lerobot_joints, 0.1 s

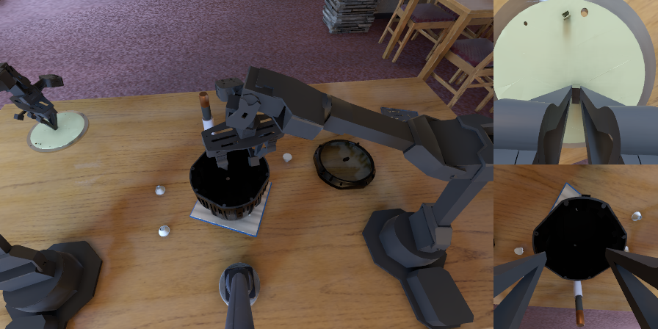R joints 75 18 58 -7 97 58, 208 -26 267, 15 9 -98, -27 96 5, 66. L joints -13 26 75 0 78 -46, 533 581 114, 3 0 -100, 54 84 2, 8. Head -6 54. Camera -87 -8 659, 58 -6 -81, -11 -99 0
{"right_j1.pos": 74.6, "right_j2.pos": 18.1, "right_j3.pos": 57.9, "right_j4.pos": -7.0, "right_j5.pos": 96.5, "right_j6.pos": 57.8, "right_grip.pos": 100, "left_j1.pos": -13.4, "left_j2.pos": 25.7, "left_j3.pos": 74.7, "left_j4.pos": 0.3, "left_j5.pos": 77.6, "left_j6.pos": -45.9, "left_grip.pos": 12, "pan.pos": -6.1, "tilt.pos": 54.1}

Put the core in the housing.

{"right_j1.pos": 78.9, "right_j2.pos": 8.6, "right_j3.pos": 69.5, "right_j4.pos": -12.6, "right_j5.pos": 89.1, "right_j6.pos": 55.7, "right_grip.pos": 100, "left_j1.pos": -10.2, "left_j2.pos": 23.2, "left_j3.pos": 77.2, "left_j4.pos": 0.2, "left_j5.pos": 77.2, "left_j6.pos": -46.1, "left_grip.pos": 4, "pan.pos": -6.1, "tilt.pos": 54.1}
